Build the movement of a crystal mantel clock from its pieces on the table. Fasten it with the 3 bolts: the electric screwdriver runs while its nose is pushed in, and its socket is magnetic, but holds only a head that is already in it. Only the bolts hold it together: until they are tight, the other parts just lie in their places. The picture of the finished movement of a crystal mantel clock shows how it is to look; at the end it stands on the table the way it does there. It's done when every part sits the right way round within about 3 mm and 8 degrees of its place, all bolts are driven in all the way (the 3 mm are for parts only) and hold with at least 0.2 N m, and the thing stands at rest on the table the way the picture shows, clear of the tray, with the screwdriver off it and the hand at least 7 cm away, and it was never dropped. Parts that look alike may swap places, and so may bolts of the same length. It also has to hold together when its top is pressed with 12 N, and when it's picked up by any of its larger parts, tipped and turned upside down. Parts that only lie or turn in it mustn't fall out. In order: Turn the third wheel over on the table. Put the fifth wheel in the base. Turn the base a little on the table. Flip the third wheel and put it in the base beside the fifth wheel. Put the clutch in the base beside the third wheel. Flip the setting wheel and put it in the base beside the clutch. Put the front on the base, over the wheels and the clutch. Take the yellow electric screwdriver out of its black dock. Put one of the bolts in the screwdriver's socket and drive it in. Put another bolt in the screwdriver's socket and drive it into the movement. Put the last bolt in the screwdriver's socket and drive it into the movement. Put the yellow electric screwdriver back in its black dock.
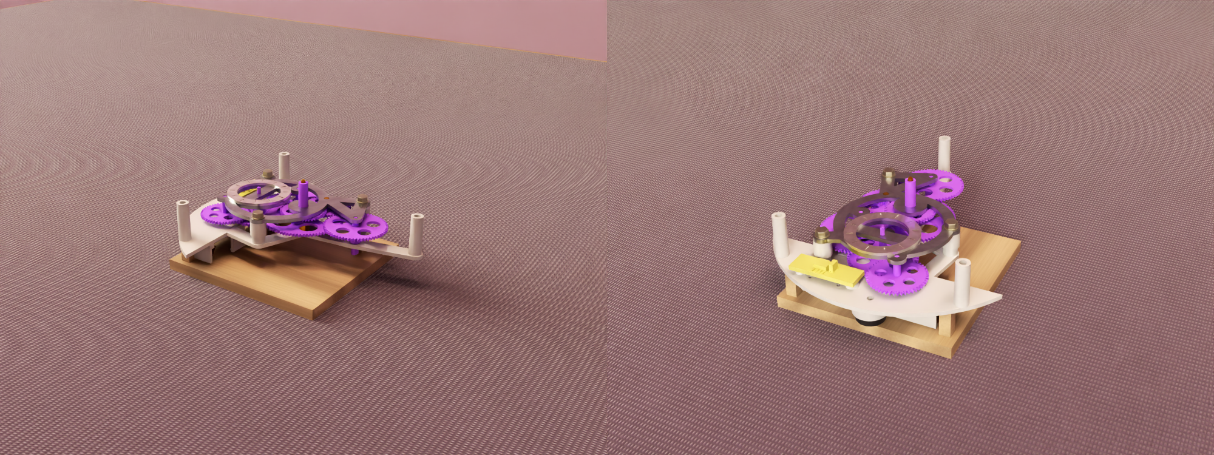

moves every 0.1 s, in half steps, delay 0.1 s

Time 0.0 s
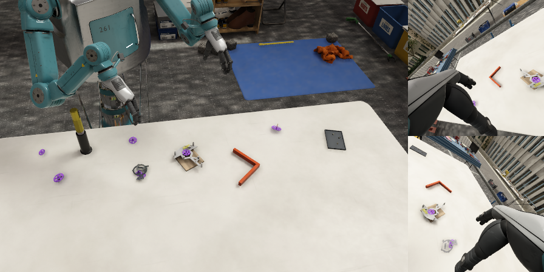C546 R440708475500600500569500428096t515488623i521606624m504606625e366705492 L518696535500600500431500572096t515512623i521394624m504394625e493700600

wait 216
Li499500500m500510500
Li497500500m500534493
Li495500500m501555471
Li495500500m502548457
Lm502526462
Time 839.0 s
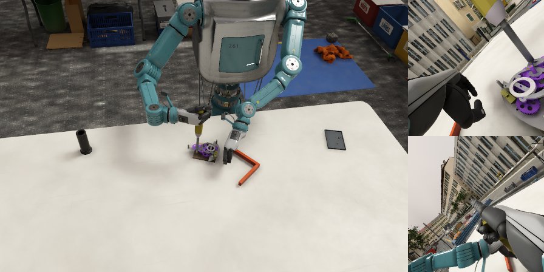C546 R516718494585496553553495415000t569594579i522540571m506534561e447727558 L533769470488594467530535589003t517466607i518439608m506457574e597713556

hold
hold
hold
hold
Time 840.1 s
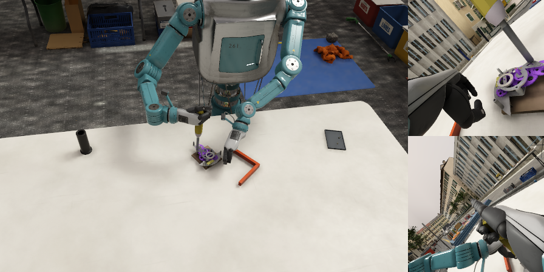C546 R516718494586496552552495414000t569593579i522540571m506534561e450731559 L533769470488594467530535589003t517466607i518439608m506457574e597714556

R493508496512500492500
R483500491513500485500
R475498488513500479500
R465498484512500475500
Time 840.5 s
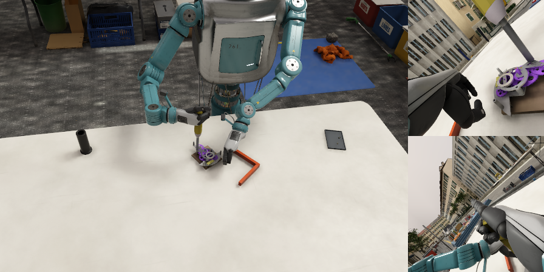C546 R514716493585490551551497414000t569594579i522540571m505534561e451731559 L533769470488594467530535589003t517466607i518439608m506457574e597714556

R457500481513500473500
R451502478515498472500
R451504478515498472500
R457506478512500475500
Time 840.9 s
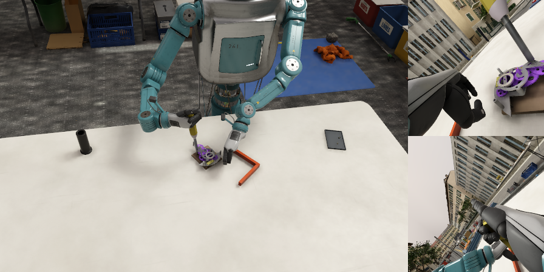C546 R505714489581470550551495414000t569594579i522540571m505534560e454731557 L533769470488594467530535589003t517466607i518439608m506457574e597713556

R464508482510500479500
R476504487507500485500
R489502494e514502492
R494498497
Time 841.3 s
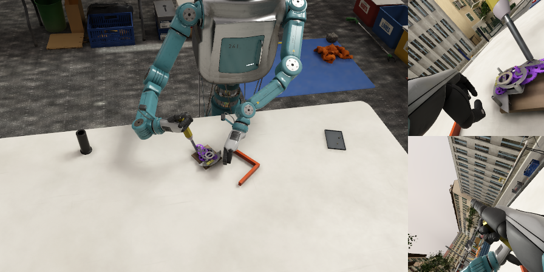C546 R498713485577458548550493413000t569594579i522540571m505534560e457731554 L533769470488594467530535589003t517466607i518439608m506457574e597713556

R496496498
hold
R499496499
hold
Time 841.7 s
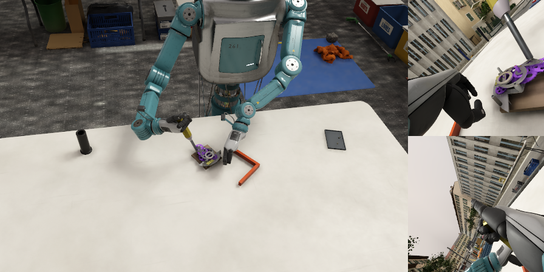C546 R498713485577456547550493414000t568594579i522539571m505534560e457731554 L533769470488594468530534589003t517466607i518439608m506457574e597713556

hold
hold
hold
hold
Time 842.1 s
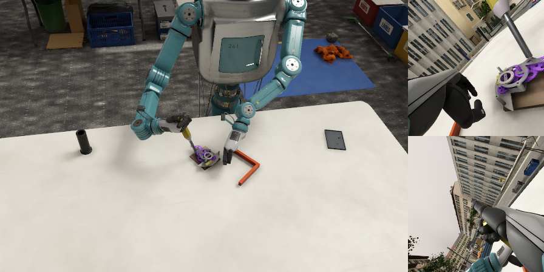C546 R497712485577457547550493414000t568594579i522539571m505534559e457731554 L533769470488594468530535589003t517466607i518439608m506457574e597713556

hold
hold
hold
hold
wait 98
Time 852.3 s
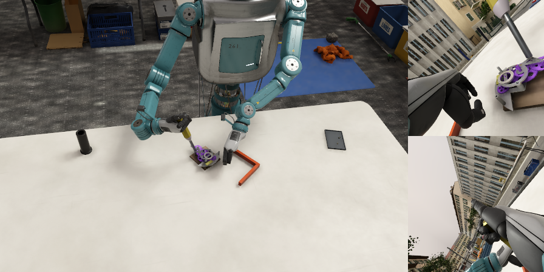C546 R498713485577457547550493414000t568594579i522539571m505534559e457731554 L533769470488594468530534589003t517466607i518439608m506457574e597713556

hold
hold
hold
hold
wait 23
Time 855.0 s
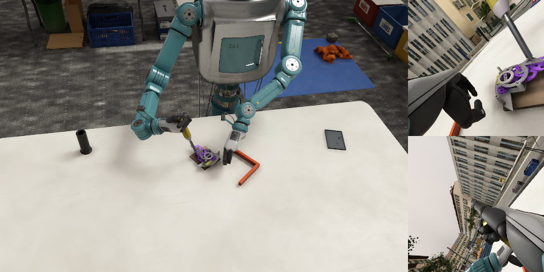C546 R498713485577457547550493414000t568594579i522539571m505534559e457731554 L533769470488594468530534589003t517466607i518439608m506457574e597713556

hold
hold
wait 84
R501498501 L500496500t500501500
R507488504497500506500 L504478502500498500500
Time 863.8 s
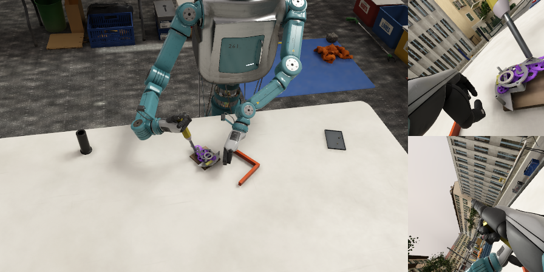C546 R498713485577457547550493414000t568594579i522539571m505534559e457731554 L533769470488594468530534589003t517466607i518439608m506457574e597713556

R514474506495500513500 L513454505500496500500
R524462511494500517500 L542444512501490501500
R531458515491500520500 L570448522503486506500
R538462519490500521500 L594464529504482507500e606504507
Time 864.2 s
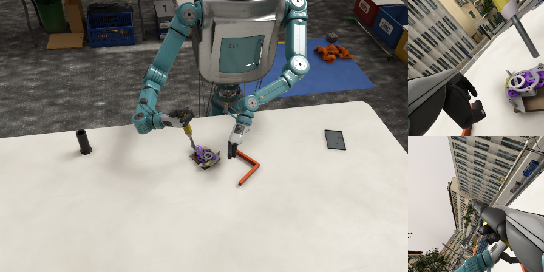C546 R502706487581467549551495414000t568594579i522539571m505534559e454730556 L541759473489594467524534591004t517467607i518439608m506457574e610712555

R539470521490500521500 L604482534505480509500
R532478516492500518500 L607492534507476507500
R524486511495500513500i500502493 L607494531507476507500e585506532
R513492507 L605496530505474509500
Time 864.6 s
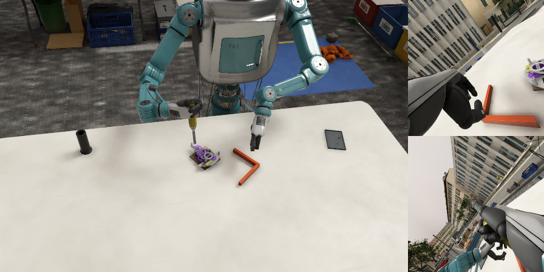C546 R509702490584480551551497414000t568594579i522539570m505534559e451729557 L563755480488594469507532595004t517467607i518439608m506457574e631714560

L605500530507472510500
R500500500499500501500 L604502531508472509500e570504539
L604500531508472509500
L604500531507470510500
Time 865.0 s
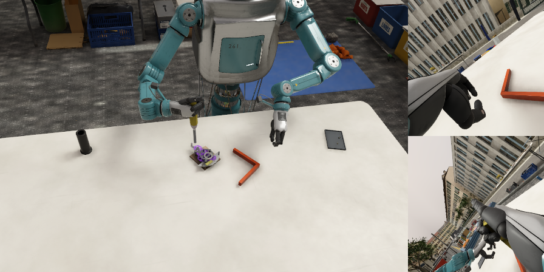C546 R510702491584481551551497414000t568594579i522539570m505534559e450729557 L585755486488595471485527595004t517467607i518439608m506457574e646715569

L604502534507470510500e558494547
L602502532508470509500
L601500531507470510500
L600504529507470510500
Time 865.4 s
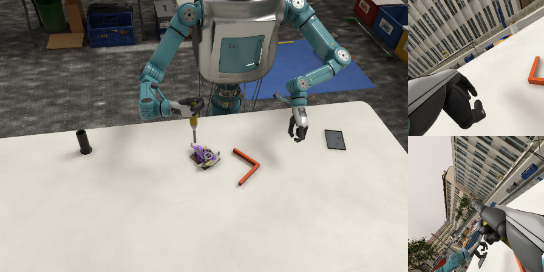C546 R510702491584481551551497414000t568594579i522539570m505534559e450729557 L607755494487595473462521590004t517467607i518439608m506457574e658714580

L600506529507470510500e547484546
L602510532508472509500
L604510534507472507500
L602510532505474509500
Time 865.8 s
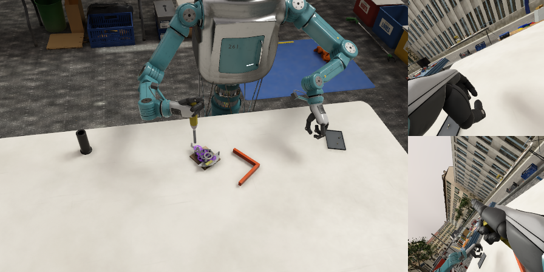C546 R510702491584481551551497414000t568594579i522539570m505534559e450729557 L629757501486596474443513581004t517467607i518439608m506457574e667711591

L601510531505476509500e534474550
L600518532507476507500
L600526532506478506500
L586544526504480507500
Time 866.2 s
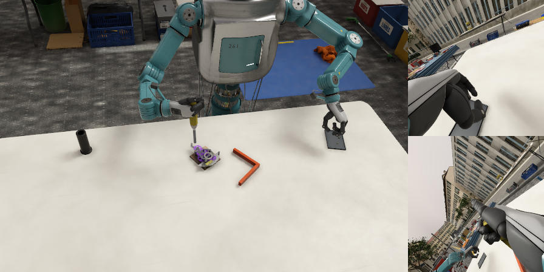C546 R510702491584481551551497414000t568594579i522539570m505534559e450729557 L650761508484596476429506570004t517467607i518439608m506457574e674706602

L567556519503484506500
L545556512503488503500
L528544509501492501500
L514532506e499504499
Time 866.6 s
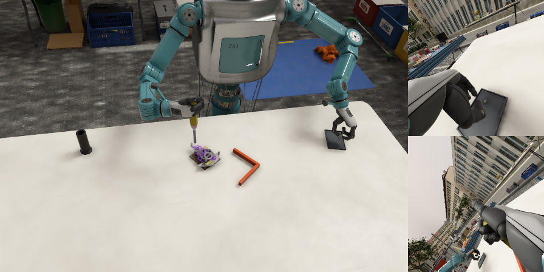C546 R510702491584481551551497414000t568594579i522539570m505534559e450729557 L660772511483596476423503563004t517467607i518439608m506457574e674708605

L504524502500498500500
L501512499
hold
hold
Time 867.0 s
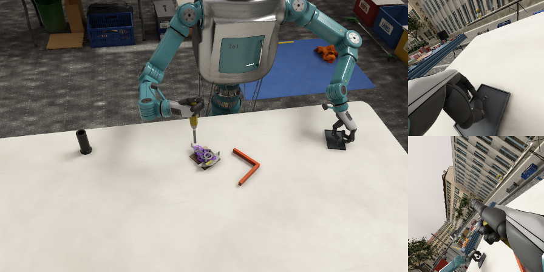C546 R510702491584481551551497414000t568594579i522539570m505534559e450729557 L661775511484596476422503563004t517467607i518439608m506457574e674708605

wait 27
L497502497
L492504491
L492508488501498501500
L493508490
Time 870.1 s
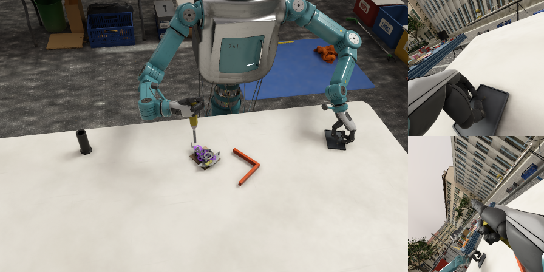C546 R510702491584481551551497414000t568594579i522539570m505534559e450729557 L660776510483596476422502563004t517467607i518439608m506457574e673710603

L496508493500498500500
L497508497
L499508499
L500506500
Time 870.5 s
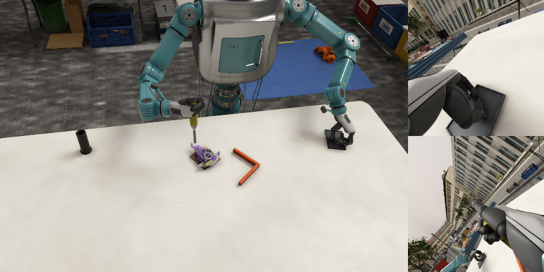C546 R510702491584481551551497414000t568594579i522539570m505534559e450729557 L659777508483596476421502561004t517467607i518439608m506457574e672711602

Li500499500
L499506501
Lt500497500i500503500
Lt500495500i500505500
hold
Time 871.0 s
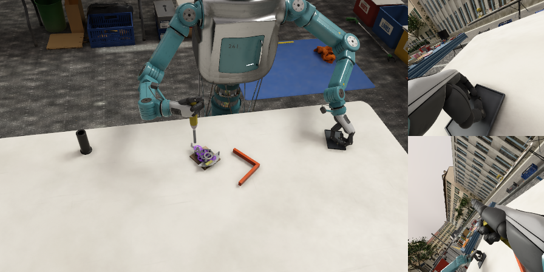C546 R510702491584481551551497414000t568594579i522539570m505534559e450729557 L659777508484596475421503561001t518465607i518441608m506457574e671711602

Li501505500
Li501505500
Lt500499500i501505500
L501500501t500499500
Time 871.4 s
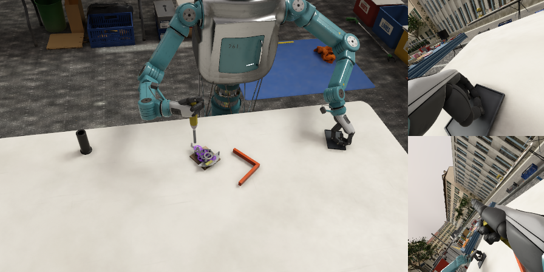C546 R510702491584481551551497414000t568594579i522539570m505534559e450729557 L659778508484596475421502561000t518461606i519447608m506457574e671711602

Lt500497501i500503500
L500504500
L500502500t500501500i500501499
L500500500t500499498i500503497m500500499
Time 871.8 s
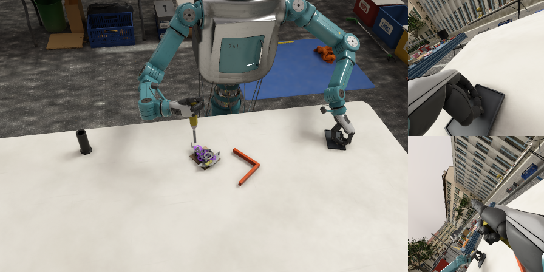C546 R510702491584481551551496414000t568594579i522539570m505534559e450729557 L659777508484596476421502561000t518460607i519448609m506457574e671711602

L499496501m500500497
L499490501t500498499
L500486500m500500497
L500486500m500500497
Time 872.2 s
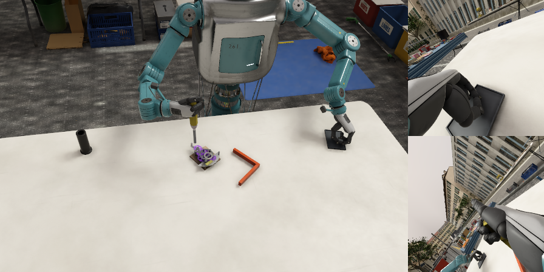C546 R510702491584481551551497414000t568594579i522539570m505534559e450729557 L659776509484596476421502562000t518461606i519448608m506457571e672710602

Lm500500497
Lm500500497
L500500500
Lm500499498
hold
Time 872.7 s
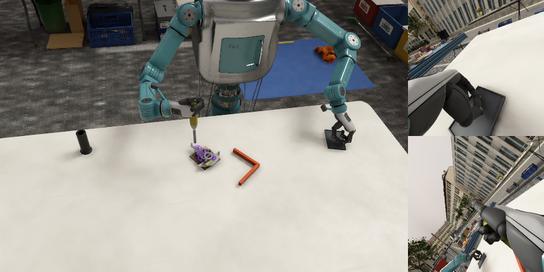C546 R510702491584481551551497414000t568594579i522539570m505534559e450729557 L659775509484596476421502562000t518461606i519448608m506456566e672710602

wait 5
Li500503499
hold
hold
hold
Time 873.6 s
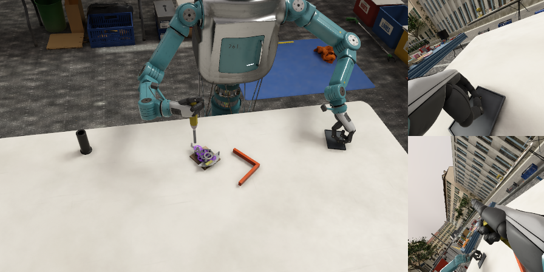C546 R510702491584481551551497414000t568594579i522539570m505534559e450729557 L659775509483596476421502562000t518461606i519449608m506456566e672710602

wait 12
Lt500497498
hold
hold
hold
hold
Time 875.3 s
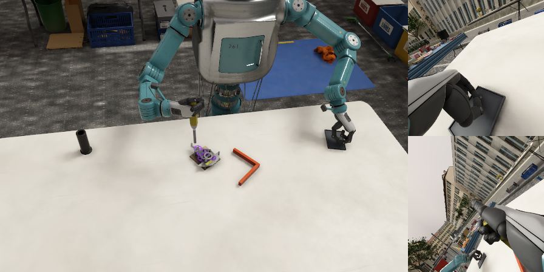C546 R510702491584481551551497414000t568594579i522539570m505534559e450729557 L659775509484596476421502562000t518461606i519448608m506456566e672710602

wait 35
R503498500 L500498500t501496498i501503498
R523500495504502502500 L500488500499500501500t501490495i502508495m500500501
R548500487508506503500 L500474500t502484490i503514490m500501500
R571498476514510503500 L482456498497496506500t503480486i504518486m500500499
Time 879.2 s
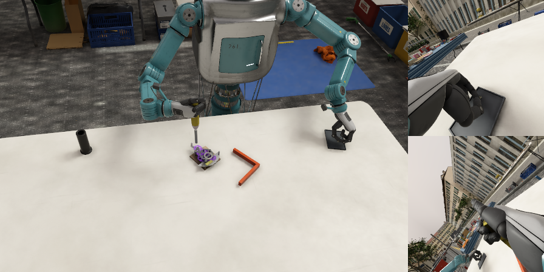C546 R515702489585480549550500413000t568594579i522539570m505534559e452730556 L659772508483595475421502562000t517460606i519448608m506456567e673709603

R586498465521516505500 L455442496493494513500m500499497
R593502456527518505500 L428452494491492520500
R595506451528520506500 L411472493489490524500m500499498e488512484
R596510447530522508500 L400488493488488528500
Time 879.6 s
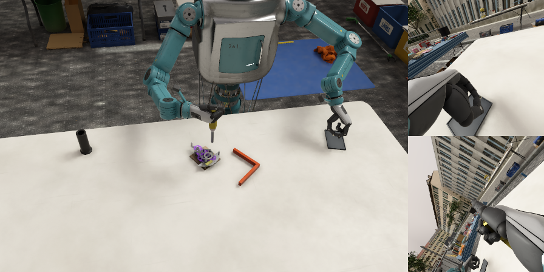C546 R534702480590476535540517410000t568594580i521539570m505534559e458730552 L645763507473591468418495557000t518460606i519448608m506455564e672709601

R593512447531522506500 L397496493487488529500m500500499
R586518448531522506500 L400502493486488532500
R578520448531522506500 L404502492488490534500e471538484
R573522452528522506500 L408502491488490534500
